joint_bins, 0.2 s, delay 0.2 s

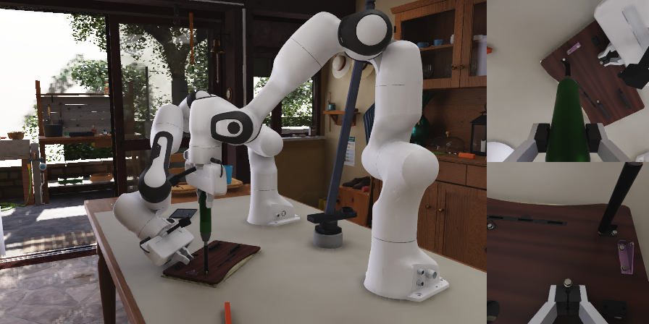R joints -11 56 39 105 23 56 48, 508 -10 30, -59 59 -55, 71 71 1, 2. L joints 17 1 17 136 -2 42 39, 479 80 223, 3 0 -100, 6 -100 0, 33. Camera 863 1145 487, -42 -90 -14, -90 43 -1

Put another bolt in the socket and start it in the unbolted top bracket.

128 127 128 128 128 128 128 0 128 118 128 121 132 144 125 0
